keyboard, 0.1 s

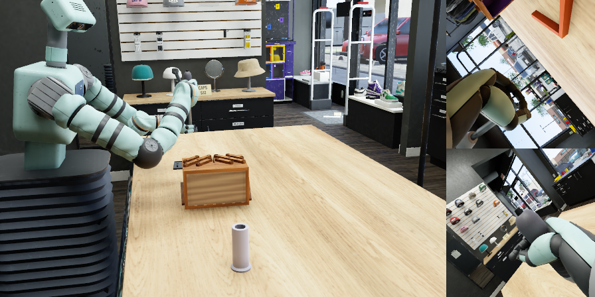R -169 194 1640, -64 0 77, 77 -4 64, 0, tips 11 45 98, 17 26 97, 5 35 64. L -130 366 1613, 56 17 81, -82 -1 57, 0, tips 15 -33 90, 16 -44 91, 6 -37 59. Base. Camera 543, -1 27 96, 100 3 0

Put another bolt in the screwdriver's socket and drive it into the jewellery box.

R> a1 s2 q1
